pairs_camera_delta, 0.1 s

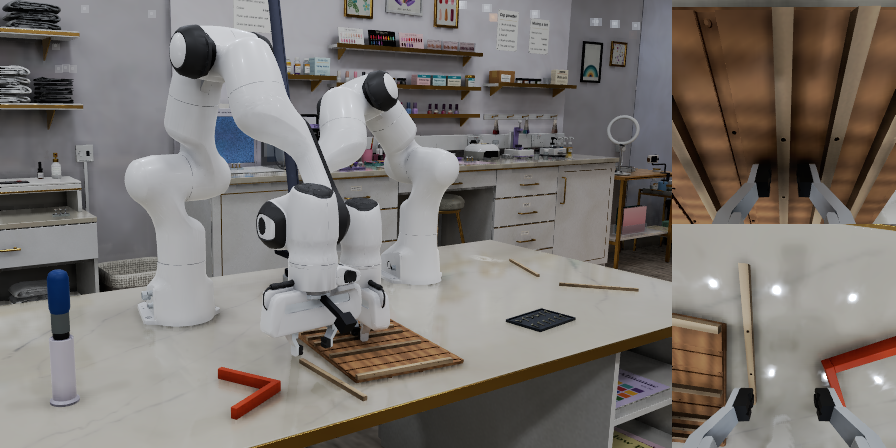R -43 216 1235, -2 98 18, -78 10 -62, 52. L 50 232 1476, -1 98 18, -44 -16 88, 22. Camera 509, 1 -98 -17

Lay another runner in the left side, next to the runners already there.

R: position x=+1 y=+9 z=+11 rotation rx=-0.1 ry=+4.4 rz=+0.8 | L: position x=+1 y=-5 z=-1 rotation rx=-0.1 ry=+0.0 rz=+0.0
